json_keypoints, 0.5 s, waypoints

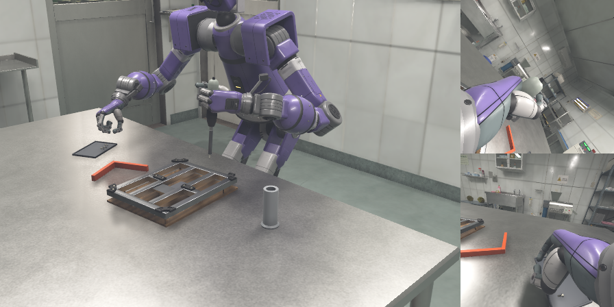R 482 -206 64, 23 45 -86, 97 -10 20, 1, tips 17 35 106, 18 59 108, 7 43 74, -10 41 66. L 442 215 290, 12 -99 11, -99 -13 -7, 0, tips 35 -65 103, 20 -39 67, 5 -38 66, -9 -35 60. Base. Camera 1412 1287 636, -67 -65 -35, -69 72 -1
{"right": {"points": [454.1, -259.3, 168.0, 471.3, -204.4, 62.1, 492.0, -206.7, 66.4], "thumb": [17.3, 34.9, 106.1], "index": [18.2, 59.3, 107.7], "middle": [6.5, 43.1, 73.6], "ring": [-9.6, 40.6, 65.7]}, "left": {"points": [427.6, 333.1, 277.1, 432.4, 213.3, 289.0, 452.2, 216.0, 290.5], "thumb": [35.2, -64.6, 102.5], "index": [20.0, -38.7, 66.6], "middle": [5.4, -37.9, 66.1], "ring": [-9.5, -34.8, 60.4]}, "base": [0.0, 0.0, 0.000]}

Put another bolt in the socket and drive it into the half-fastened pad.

{"right": {"points": [463.4, -281.5, 148.5, 454.9, -276.4, 28.5, 474.3, -281.5, 28.6], "thumb": [17.3, 35.8, 106.2], "index": [18.1, 59.3, 107.6], "middle": [6.5, 43.1, 73.3], "ring": [-9.6, 40.7, 65.3]}, "left": {"points": [397.4, 373.4, 247.8, 423.5, 255.9, 253.1, 442.6, 261.9, 253.9], "thumb": [34.1, -65.0, 101.6], "index": [20.8, -46.6, 57.7], "middle": [6.4, -46.9, 59.1], "ring": [-10.4, -44.3, 53.3]}, "base": [-0.1, 0.3, 0.000]}
